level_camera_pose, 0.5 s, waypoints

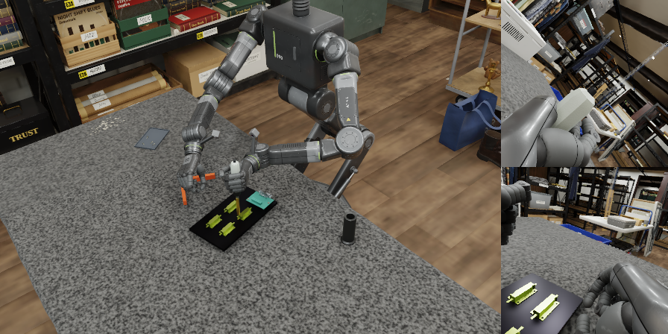R -228 1068 1243, 30 82 -49, -45 -33 -83, 2, tips 17 35 107, 18 60 108, 6 44 74, -10 40 66, -21 39 60. L -161 951 1169, -93 -6 -37, -37 13 92, 0, tips 34 -65 102, 21 -41 64, 5 -39 65, -10 -35 61, -22 -33 58. Base. Camera 1155, -3 61 79, 100 5 0
R443767561530582451455467417002t500500500i500500500m500500500r500500500l500500500 L460738542407494463463513592000t500500500i500500500m500500500r500500500l500500500 B500500500

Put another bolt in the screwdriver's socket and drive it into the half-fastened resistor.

R443767561530582451455467417001t500500499 L460738542407495463463514592000i500493494m500491496r500492494l500493492
